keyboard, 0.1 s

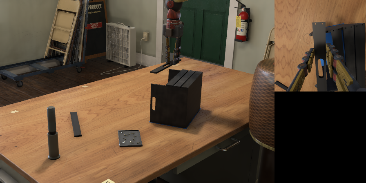R 180 520 1906, 1 100 1, 85 0 -53, 30. Base. Camera 778, 0 34 94, 100 -1 0

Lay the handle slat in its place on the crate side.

> a8 f7 s9 q3 x10
